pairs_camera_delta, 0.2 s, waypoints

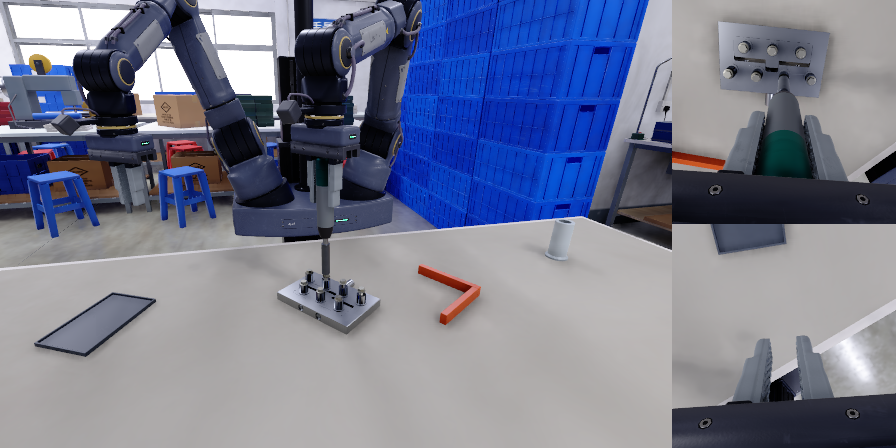R -394 -51 668, -1 93 36, -96 -11 26, 20. L -20 -46 596, -1 93 36, -79 -22 57, 31. Base. Camera 369, 0 -93 -36

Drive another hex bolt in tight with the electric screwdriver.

R: position x=+0 y=+0 z=+0 rotation rx=+0.0 ry=+0.0 rz=+0.1 | L: position x=+0 y=+5 z=+3 rotation rx=+0.0 ry=+0.0 rz=-0.1 grip=-31 | base forward=+0 left=+0 turn_left=+0.0
